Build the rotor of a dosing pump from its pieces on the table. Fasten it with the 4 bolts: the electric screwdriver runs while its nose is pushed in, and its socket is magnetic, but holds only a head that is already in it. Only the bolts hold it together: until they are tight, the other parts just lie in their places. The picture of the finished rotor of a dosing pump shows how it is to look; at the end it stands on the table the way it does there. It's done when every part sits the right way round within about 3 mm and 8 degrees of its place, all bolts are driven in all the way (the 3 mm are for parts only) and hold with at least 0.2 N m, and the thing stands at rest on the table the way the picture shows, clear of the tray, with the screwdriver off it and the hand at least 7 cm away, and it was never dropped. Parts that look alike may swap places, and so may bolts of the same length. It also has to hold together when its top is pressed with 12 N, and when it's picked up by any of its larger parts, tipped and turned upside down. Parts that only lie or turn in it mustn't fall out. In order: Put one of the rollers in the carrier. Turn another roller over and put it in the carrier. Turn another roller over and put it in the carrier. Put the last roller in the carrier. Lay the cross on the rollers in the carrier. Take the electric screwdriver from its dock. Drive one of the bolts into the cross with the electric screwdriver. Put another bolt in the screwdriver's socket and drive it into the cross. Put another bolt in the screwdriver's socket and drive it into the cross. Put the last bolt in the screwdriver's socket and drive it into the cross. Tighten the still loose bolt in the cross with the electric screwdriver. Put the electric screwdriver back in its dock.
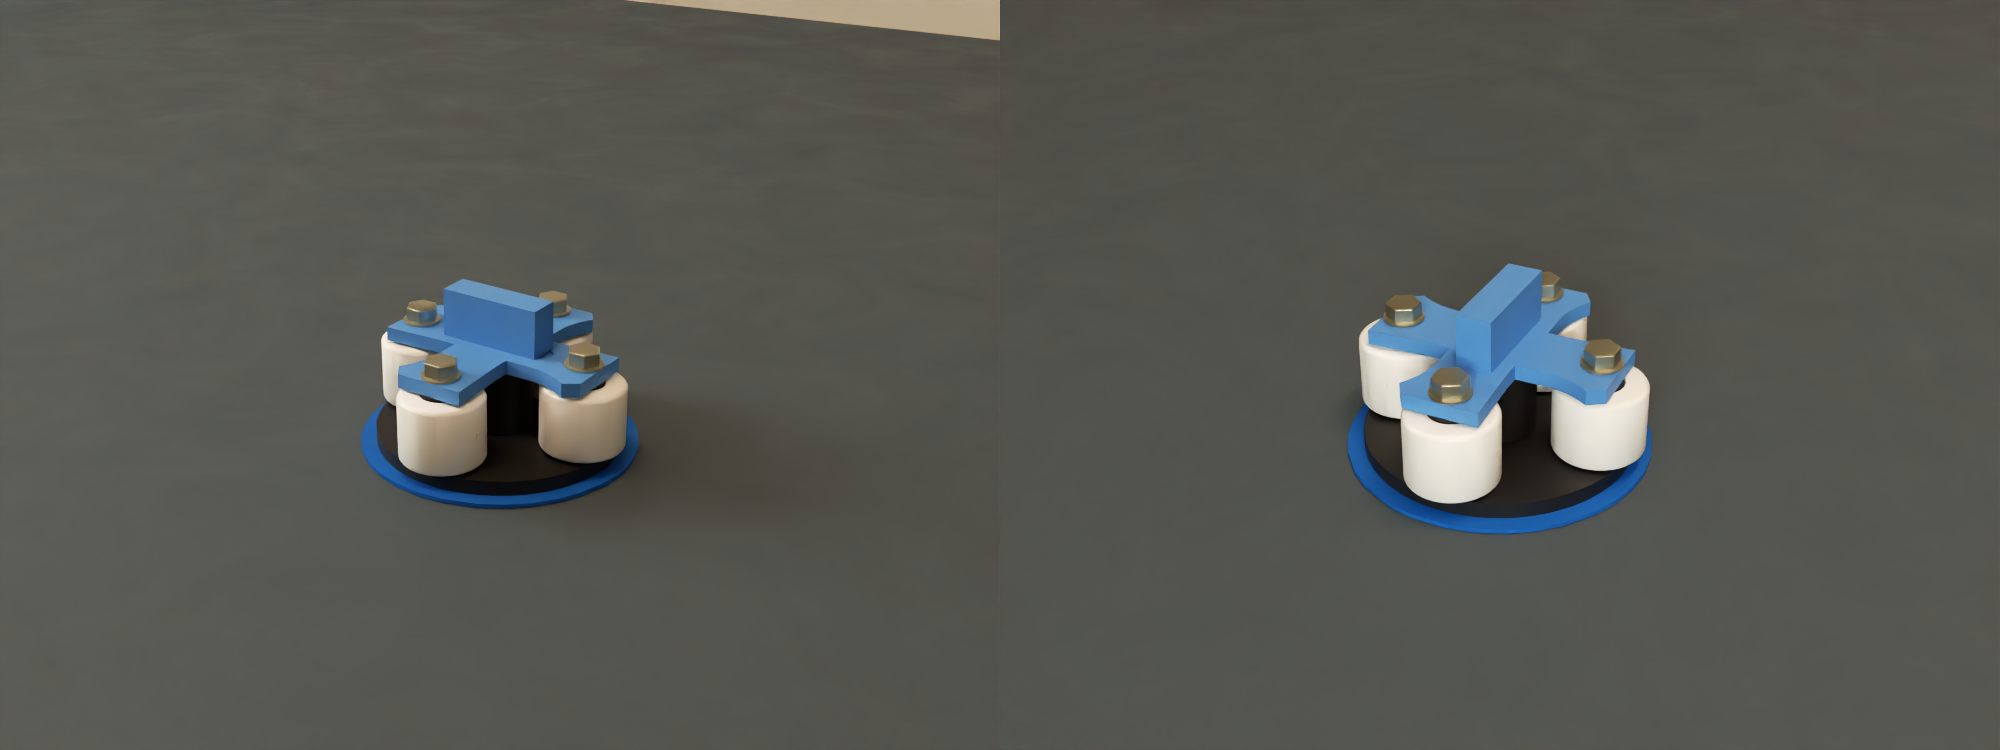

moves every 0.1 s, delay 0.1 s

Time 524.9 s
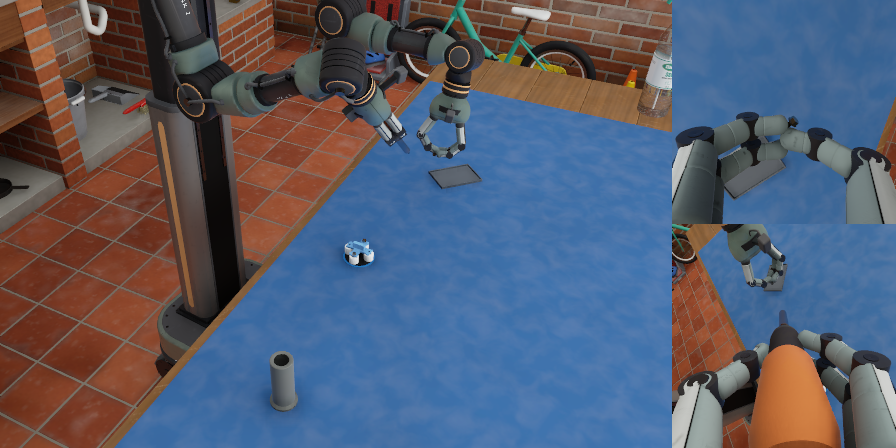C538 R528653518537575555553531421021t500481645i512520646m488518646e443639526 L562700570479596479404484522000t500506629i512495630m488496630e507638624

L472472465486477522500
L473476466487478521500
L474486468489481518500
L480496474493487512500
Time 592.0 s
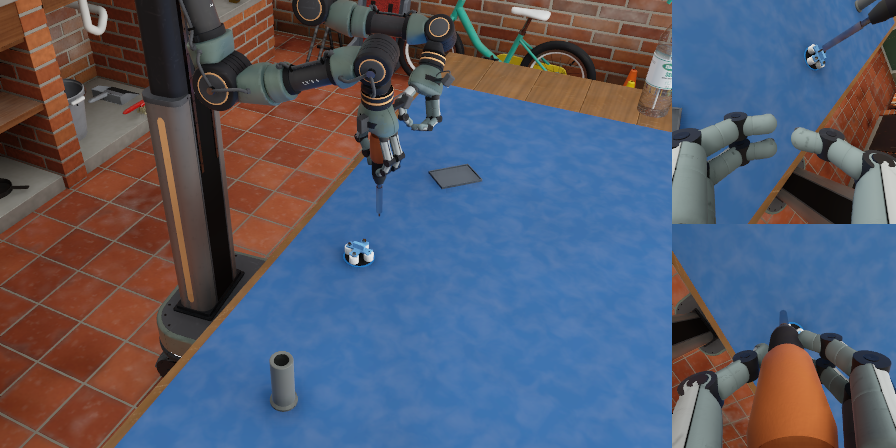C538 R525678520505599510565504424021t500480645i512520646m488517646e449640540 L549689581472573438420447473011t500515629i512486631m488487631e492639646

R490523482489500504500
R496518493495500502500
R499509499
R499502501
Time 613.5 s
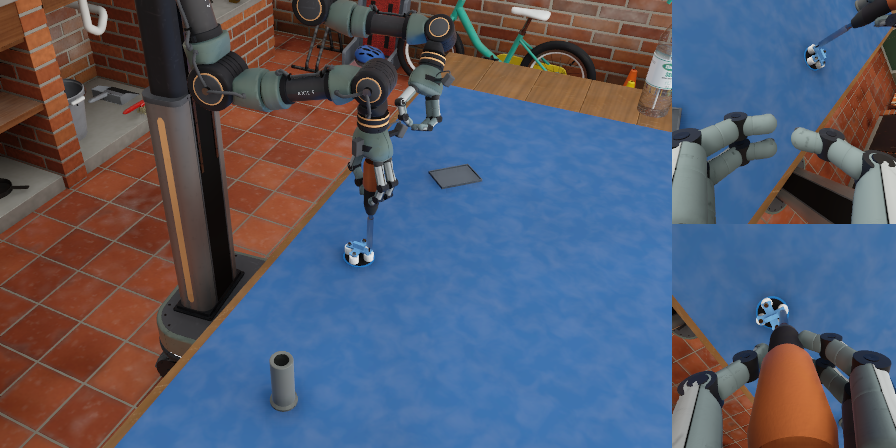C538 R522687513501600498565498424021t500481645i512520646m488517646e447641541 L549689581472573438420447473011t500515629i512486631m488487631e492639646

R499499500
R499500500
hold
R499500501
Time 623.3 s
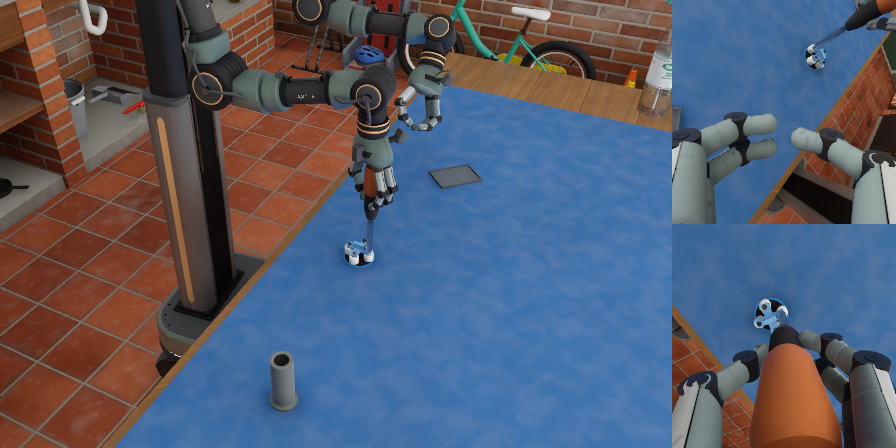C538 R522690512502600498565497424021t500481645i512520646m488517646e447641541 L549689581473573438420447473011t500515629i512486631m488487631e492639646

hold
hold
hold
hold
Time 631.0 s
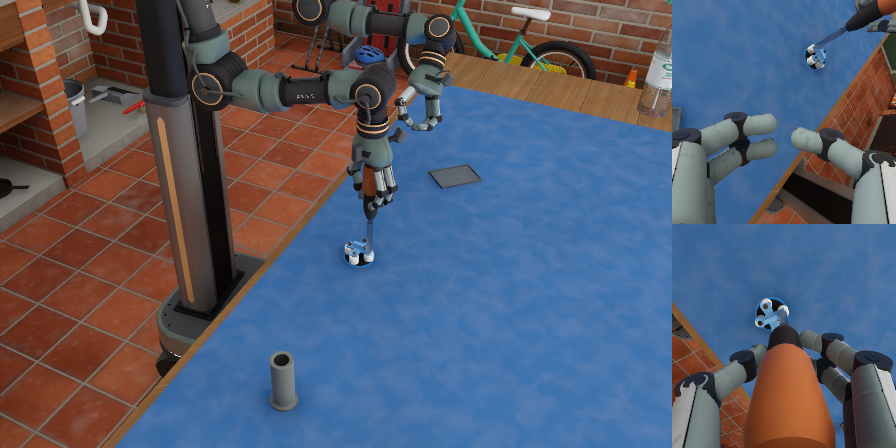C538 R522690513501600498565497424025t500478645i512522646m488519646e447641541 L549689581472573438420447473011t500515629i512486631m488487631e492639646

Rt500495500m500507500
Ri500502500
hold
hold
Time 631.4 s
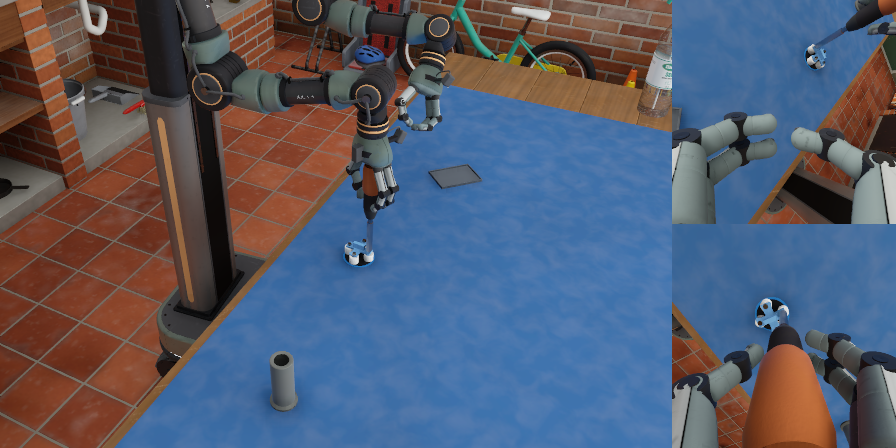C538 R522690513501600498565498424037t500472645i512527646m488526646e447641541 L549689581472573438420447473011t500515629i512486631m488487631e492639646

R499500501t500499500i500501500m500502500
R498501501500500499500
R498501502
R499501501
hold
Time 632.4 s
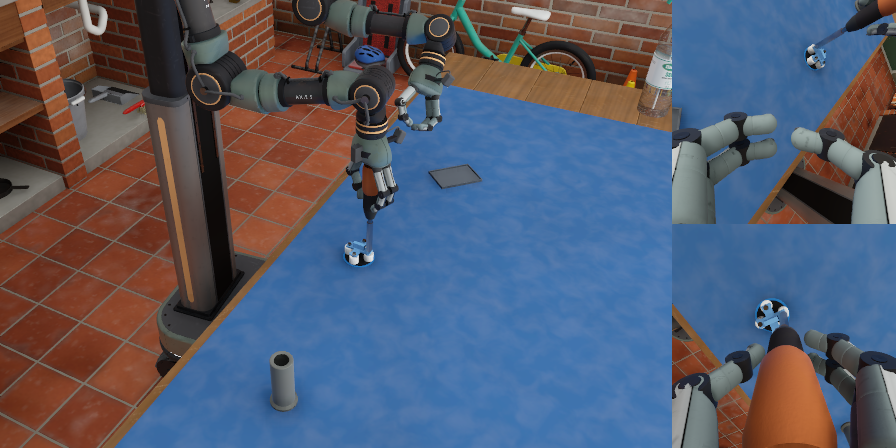C538 R522691513502600498565497424034t500475645i512525646m488526646e446641542 L549689581472573438420447473011t500515629i512486631m488487631e492639646

Rt500504500i500496500m500496500
Rt500504500i500496500
Rt500504500i500496500m500496500
Rt500499500i500501500
Rm500496501
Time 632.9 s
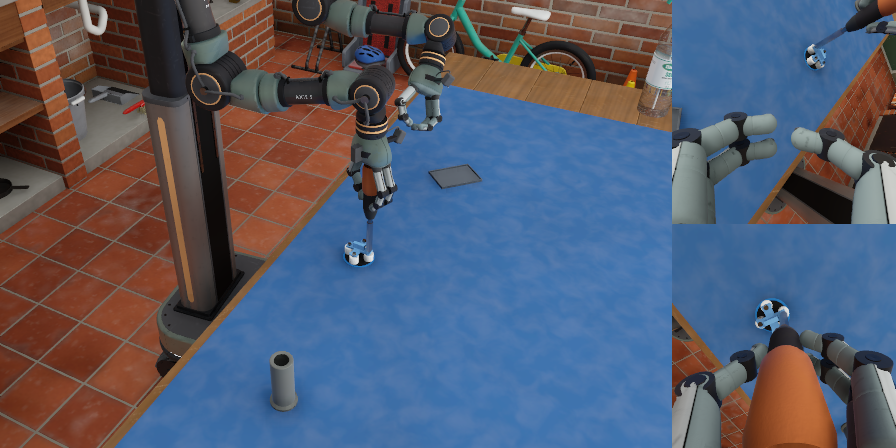C538 R522691513502600498565497424026t500478646i512522647m488521646e446641542 L549689581473573438420447473011t500515629i512486631m488487631e492639646

hold
Rt500505499i500497500m500498500
Rt500515495i500489497m500491496
Rt500523490i500482494m500484493
Rt500525489i500481493m500482492
Ri500481493m500482493
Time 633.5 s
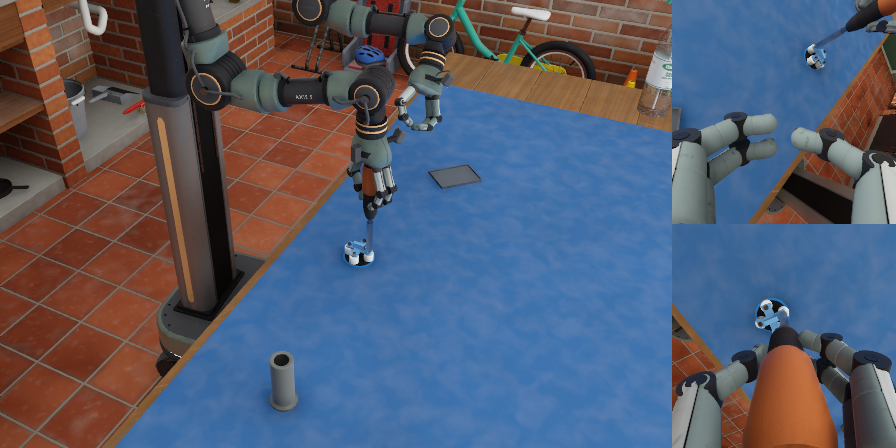C538 R522691513502600498565497424021t500480645i512520646m488518646e446641542 L549689581472573438420447473011t500515629i512486631m488487631e492639646

hold
hold
hold
hold
hold
hold
hold
hold
hold
hold
hold
hold
hold
hold
hold
Ri500480492
hold
hold
Rm500483494
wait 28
Rt500524489
Rm500484494
hold
hold
hold
hold
hold
hold
hold
hold
hold
R499502501
R499504501
R499505501
R499505501
hold
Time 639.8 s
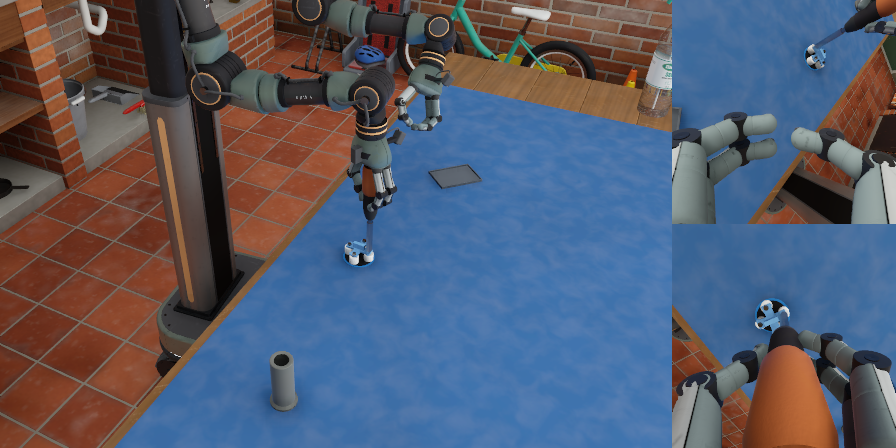C538 R522692513502600498565497424021t500480645i512520646m488518646e446641542 L549689581473573438420447473011t500515629i512486631m488487631e492639646

hold
hold
hold
R499504501
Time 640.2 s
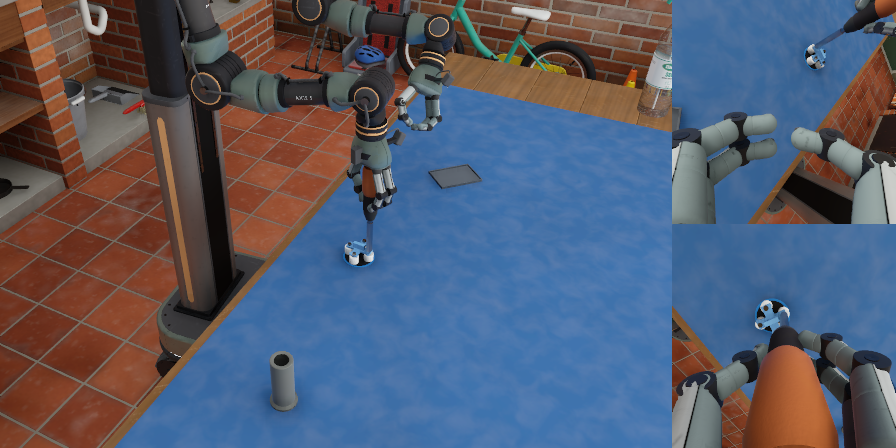C538 R522692513502600498565497424021t500480645i512520646m488518646e446641542 L549689581473573438420447473011t500515629i512486631m488487631e492639646

hold
hold
hold
R499504501
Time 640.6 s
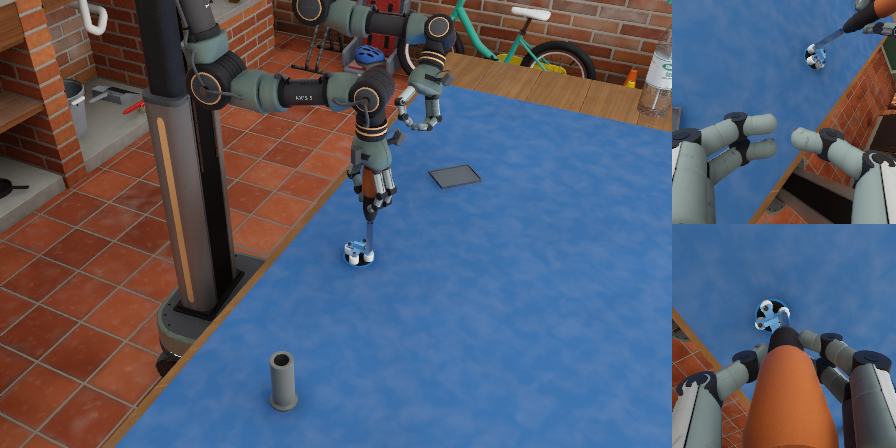C538 R522692513502600498565497424021t500480645i512520646m488518646e446641542 L549689581473573438420447473011t500515629i512486631m488487631e492639646

R499504500
R499504500
hold
R499504501
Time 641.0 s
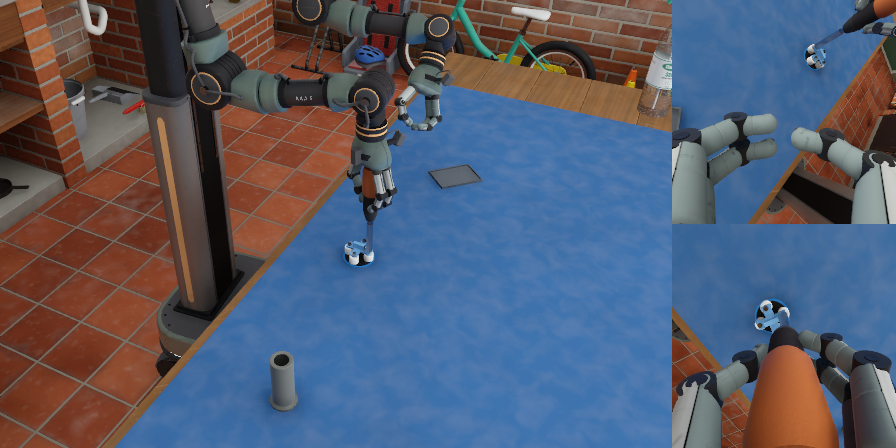C538 R522692513502600498565497424021t500480645i512520646m488518646e446641542 L549689581473573438420447473011t500515629i512486631m488487631e492639646

hold
R499504501
Ri500480492
hold
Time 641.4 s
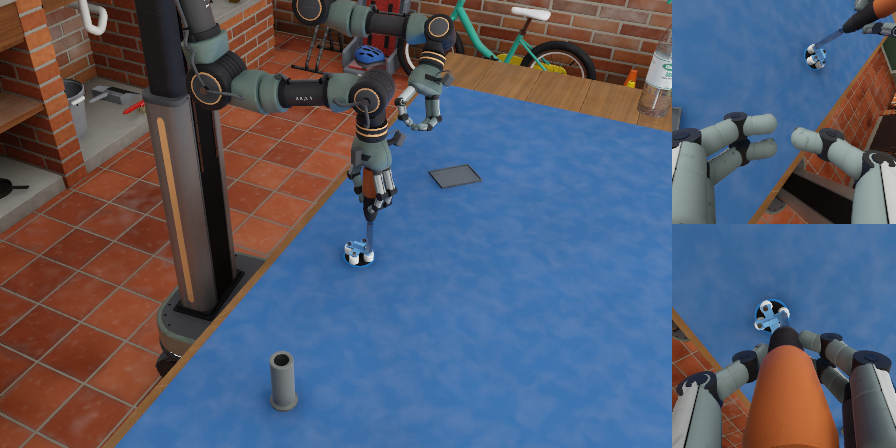C538 R522692513502600498565497424021t500480645i512520646m488517646e446641542 L549689581473573438420447473011t500515629i512486631m488487631e492639646

hold
R499501500
R499498500
R499498500
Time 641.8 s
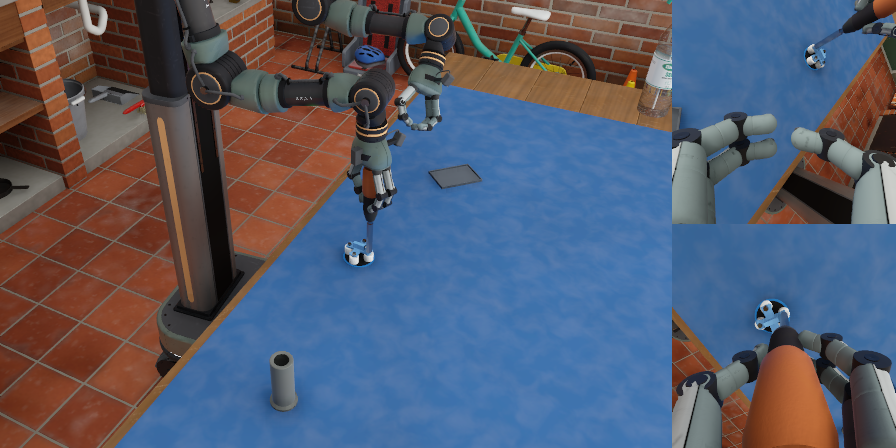C538 R522692513502600498565497424021t500480645i512520646m488517646e446641542 L549689581473573438420447473011t500515629i512486631m488487631e492639646

hold
hold
hold
hold
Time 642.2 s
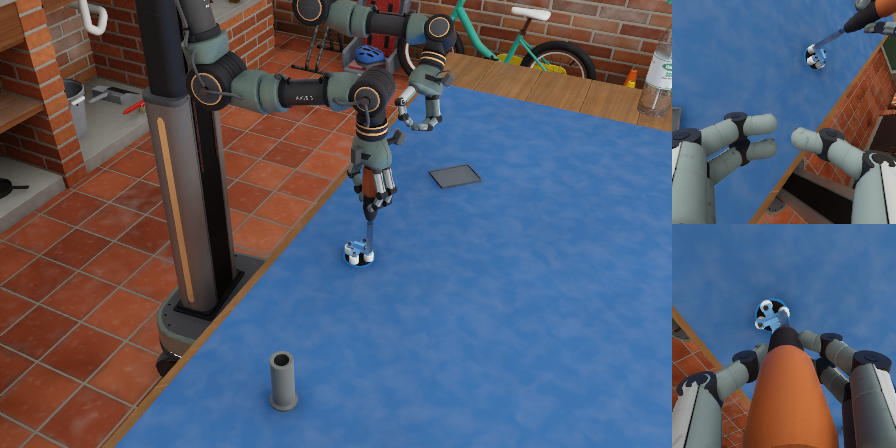C538 R522692513502600498565497424021t500480645i512520646m488517646e446641542 L549689581473573438420447473011t500515629i512486631m488487631e492639646

hold
hold
hold
hold
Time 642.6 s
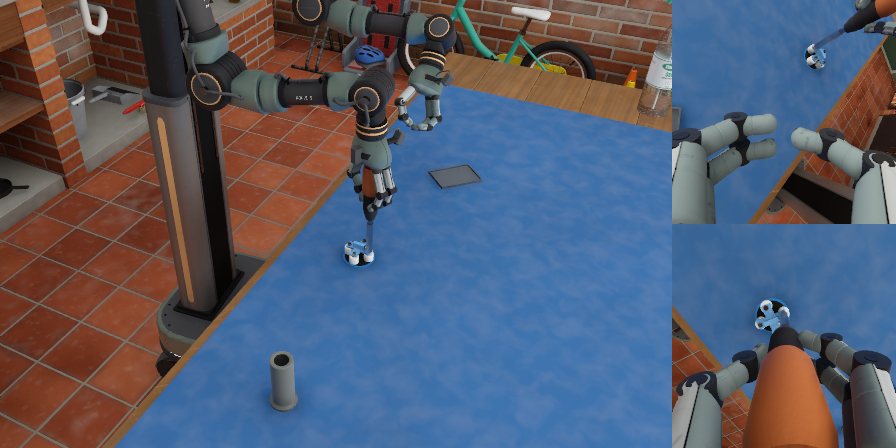C538 R522692513502600498565497424021t500480645i512520646m488517646e446641542 L549689581473573438420447473011t500515629i512486631m488487631e492639646

hold
hold
hold
hold
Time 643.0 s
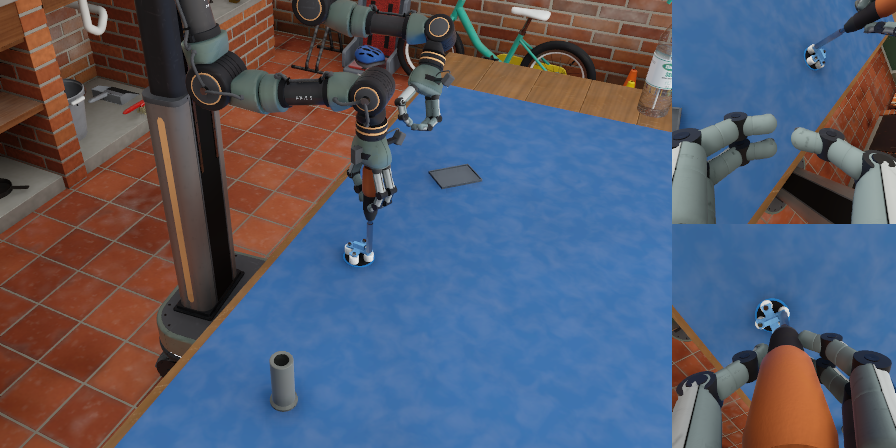C538 R522692513502600498565497424021t500480645i512520646m488517646e446641542 L549689581472573438420447473011t500515629i512486631m488487631e492639646

hold
hold
hold
hold
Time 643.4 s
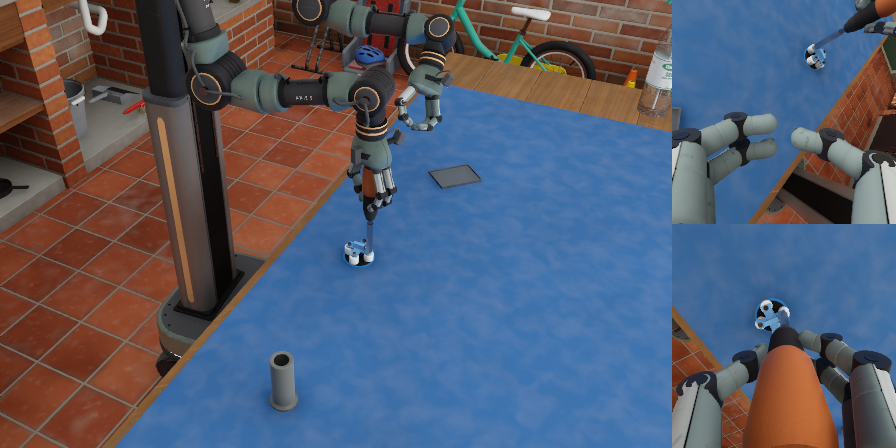C538 R522692513502600498565497424021t500480645i512520646m488517646e446641542 L549689581472573438420447473011t500515629i512486631m488487631e492639646

hold
Ri500479492
Rm500485495
hold
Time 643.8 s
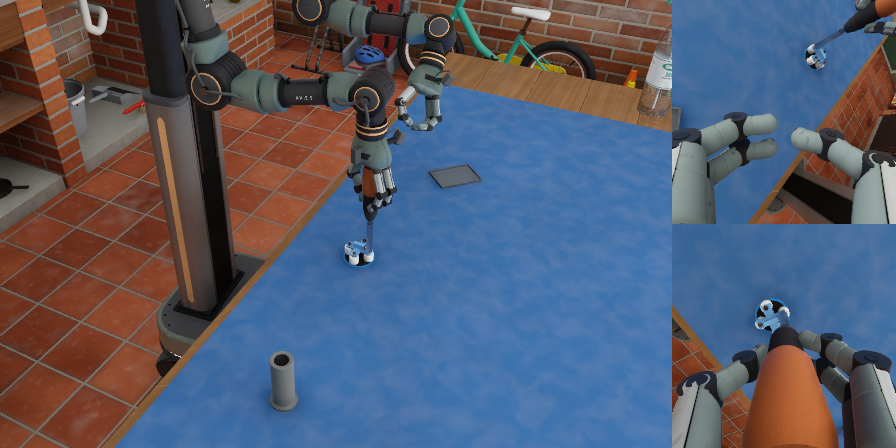C538 R522692513502600498565497424021t500480645i512520646m488517646e446641542 L549689581473573438420447473011t500515629i512486631m488487631e492639646

hold
hold
hold
hold
hold
hold
hold
hold
hold
hold
hold
hold
hold
hold
hold
hold
Ri500479491
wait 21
R498500498503500499500
R496500492507500497500
R494500486512500496500
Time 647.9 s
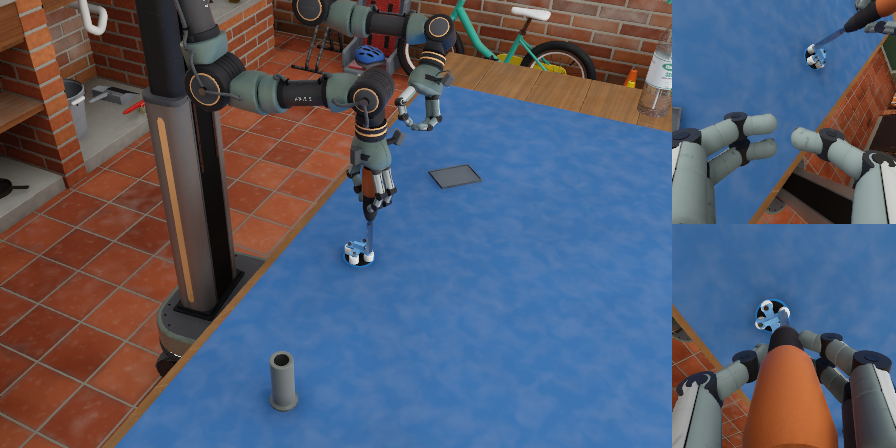C538 R521692512503600500565498424021t500480645i512520646m488518646e446641541 L549689581472573438420447473011t500515629i512486631m488487631e492639646

R493501483515500495500
R493503482516500494500
R492504482516500494500
R492505482516500494500
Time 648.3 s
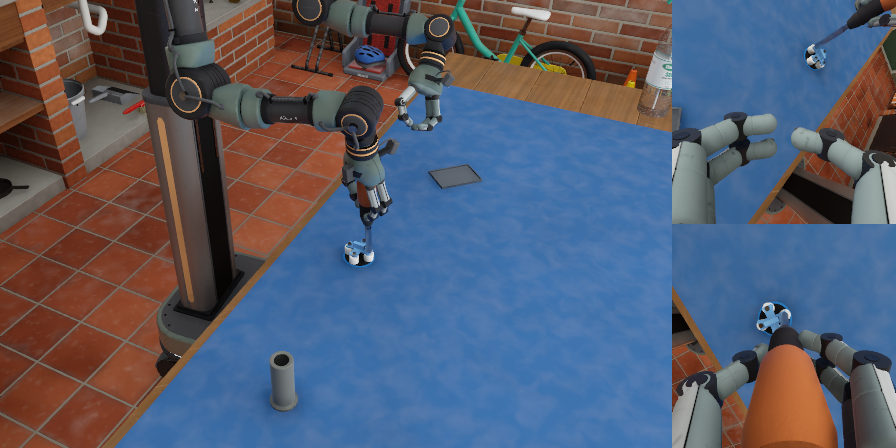C538 R519692506510598520565509425021t500480645i512520646m488517646e440639526 L549689581473573438420447473011t500515629i512486631m488487631e492639646

R492505483515500494500
R493504486513500495500
R496500492
R498495498
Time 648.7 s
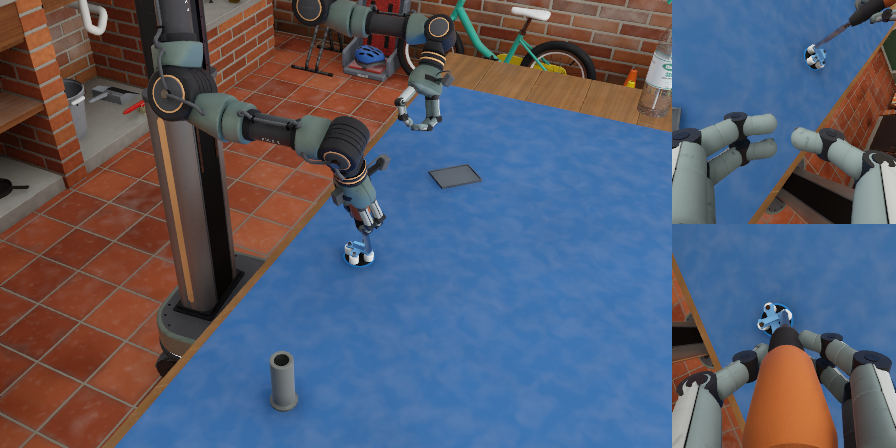C538 R517694500516591537566518427021t500481645i512520646m488518646e436634513 L549689581473573438420447473011t500515629i512486631m488487631e492639646

R499490500
R499485502499500500500
R501482505495500502500
R503482514490500504500
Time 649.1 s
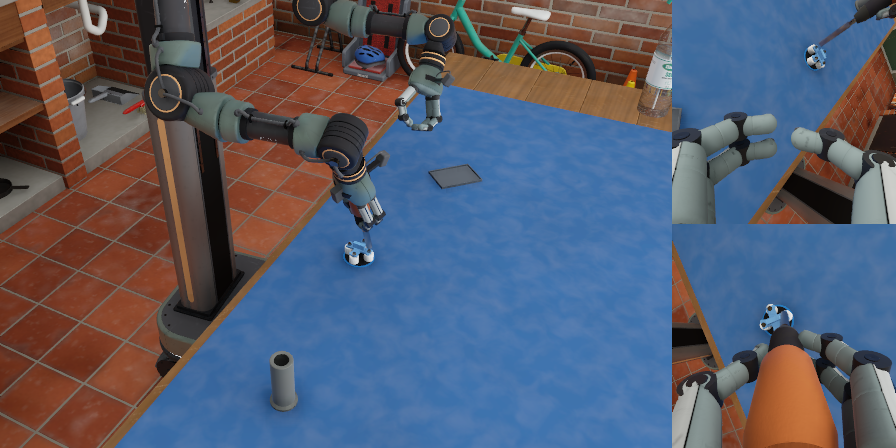C538 R516690500516592537566518427021t500481645i512520646m488518646e434633512 L549689581472573438420447473011t500515629i512486631m488487631e492639646

R506481528484500506500
R506483538481500507500
R506488542481500507500
R505494542482500507500
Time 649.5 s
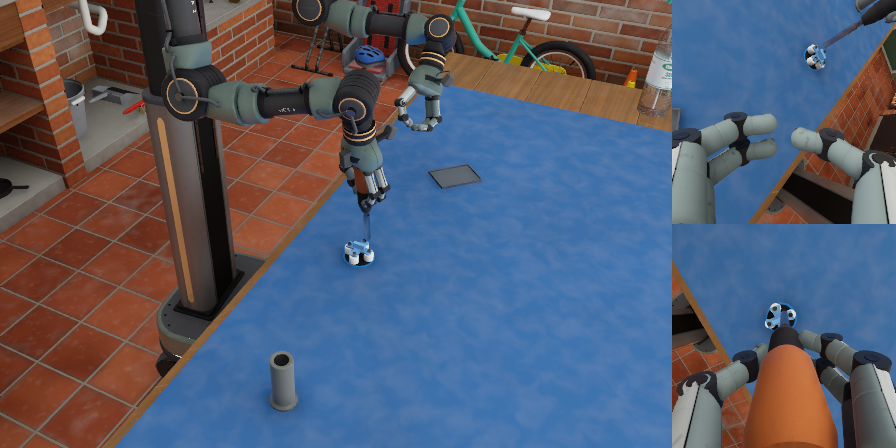C538 R519684511508599515565506424021t500481645i512520646m488518646e439639525 L549689581472573438420447473011t500515629i512486631m488487631e492639646

R502502531487501506500
R500509516493500503500
R499510504
R499504500
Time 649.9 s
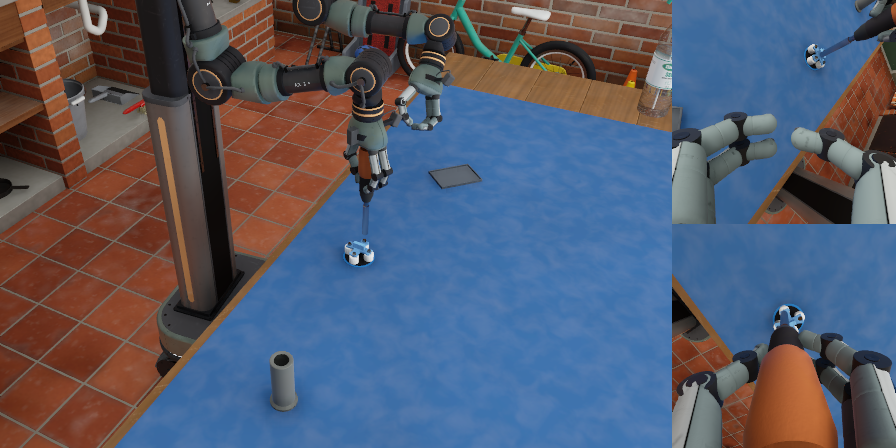C538 R520687521501600499565498424021t500481645i512520646m488517646e445642548 L549689581472573438420447473011t500515629i512486631m488487631e492639646

R499499500500500500500
hold
hold
hold
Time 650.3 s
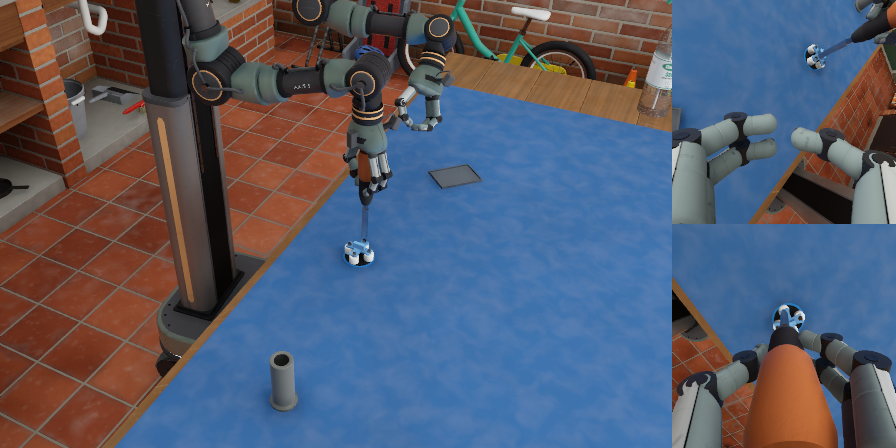C538 R520687521501600499565499424021t500481645i512520646m488517646e445642549 L549689581472573438420447473011t500515629i512486631m488487631e492639646

hold
hold
hold
hold
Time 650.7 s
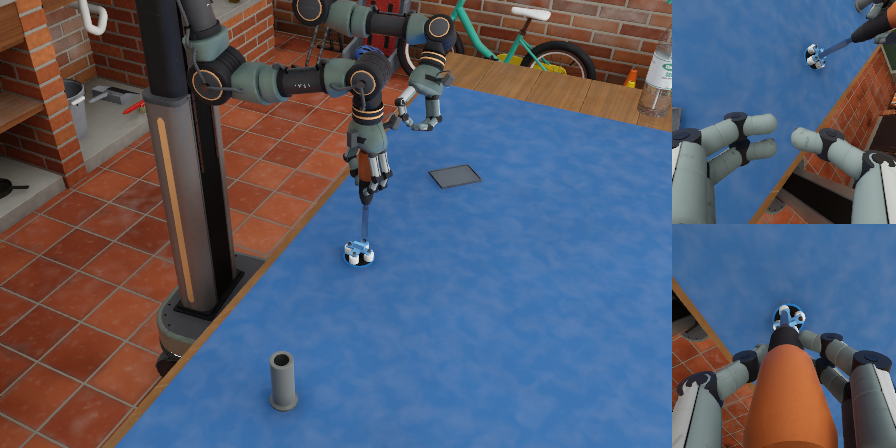C538 R520687521501600499565499424021t500481645i512520646m488517646e445642549 L549689581472573438420447473011t500515629i512486631m488487631e492639646

hold
hold
hold
hold
hold
hold
hold
hold
hold
Ri500478491
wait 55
R499501500t500523490
R499504500
R499504501
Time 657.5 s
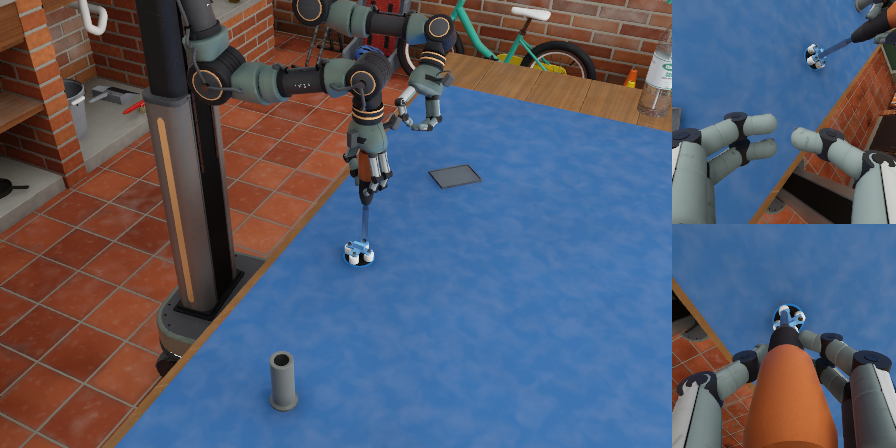C538 R520688521501600499565498424021t500481645i512520646m488517646e445642549 L549689581472573438420447473011t500515629i512486631m488487631e492639646

R499502501
R499501501
R499501501
R499501501
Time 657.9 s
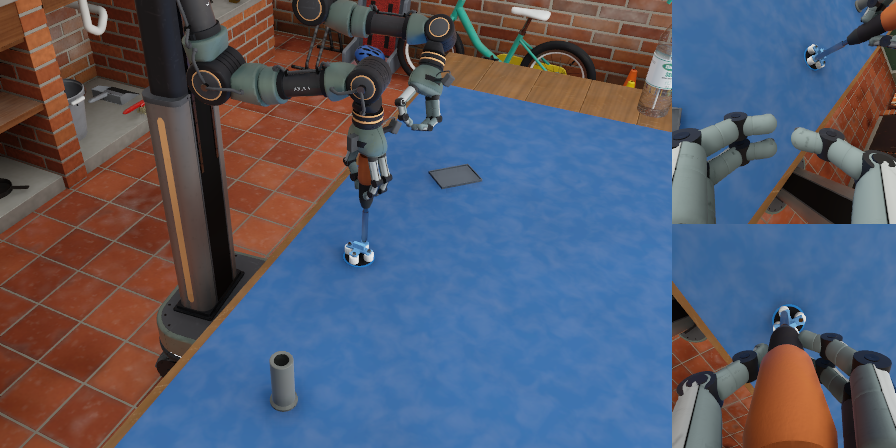C538 R520690521501600499565499424021t500480645i512520646m488517646e445642549 L549689581472573438420447473011t500515629i512486631m488487631e492639646

R499503501
R499504501
R499504501
R498505500
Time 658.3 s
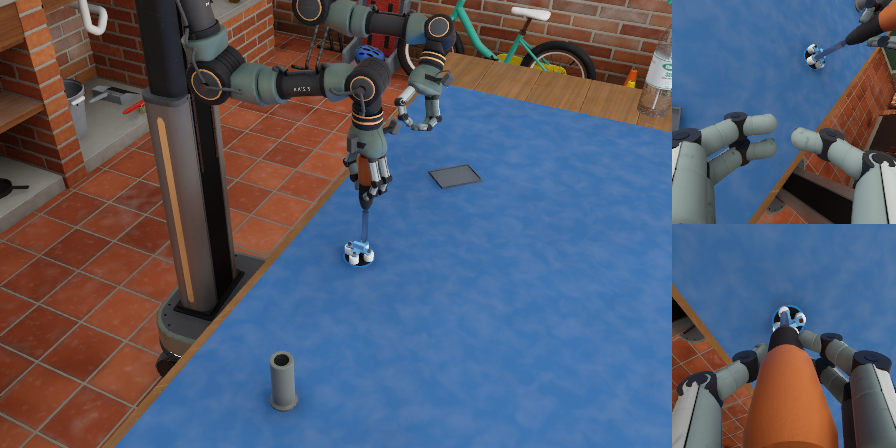C538 R520690521501600499565498424021t500480645i512520646m488517646e445642549 L549689581472573438420447473011t500515629i512486631m488487631e492639646

R498505500
R498504501
hold
hold
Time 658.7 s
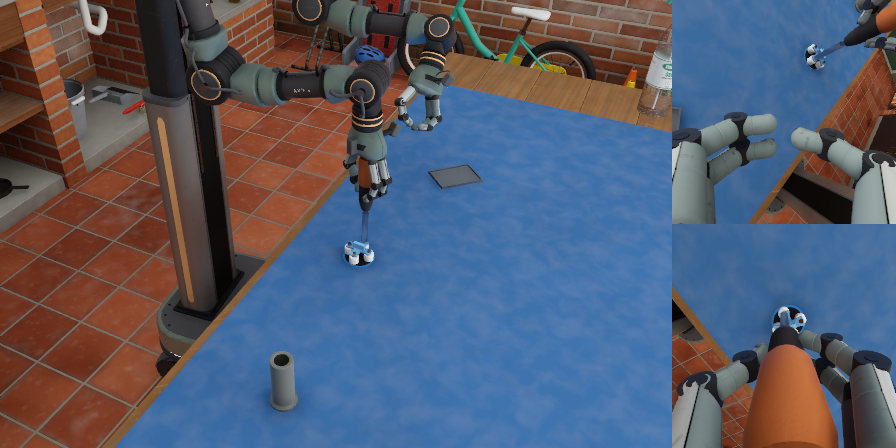C538 R520691521501600499565498424021t500481645i512520646m488517646e445642549 L549689581473573438420447473011t500515629i512486631m488487631e492639646

hold
R498503500
R498503501
R498504501
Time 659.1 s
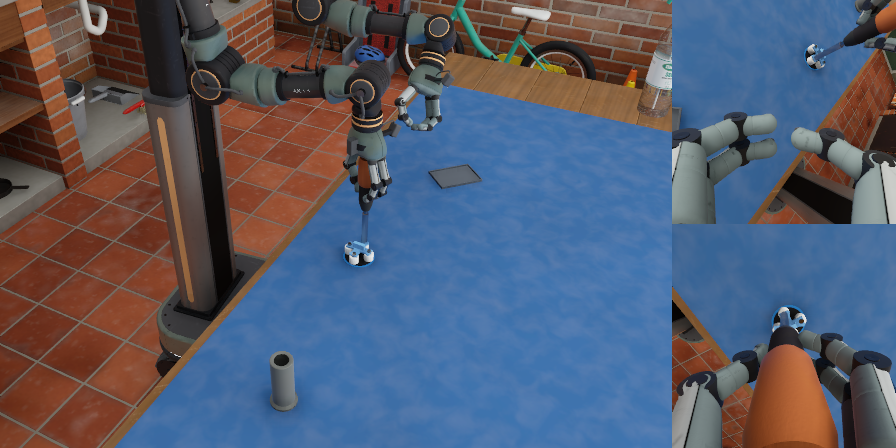C538 R520692521501600499565498424021t500480645i512520646m488517646e445642549 L549689581472573438420447473011t500515629i512486631m488487631e492639646

hold
hold
R499503501
hold
